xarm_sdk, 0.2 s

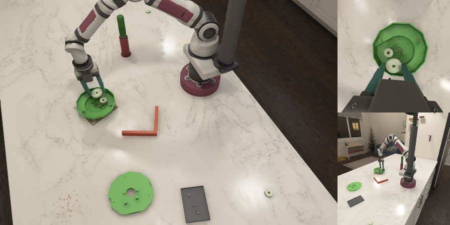R 430 -74 56, -10 1 -100, 98 -16 -10, 46. Camera 464 763 943, -23 -56 -80, -92 39 -1
arm.set_servo_cartesian([430.4, -73.6, 55.8, -174.4, 0.1, 80.6])
arm.set_gripper_position(491)

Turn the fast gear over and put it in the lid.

arm.set_servo_cartesian([430.8, -73.8, 53.8, -174.5, 0.1, 80.6])
arm.set_gripper_position(387)
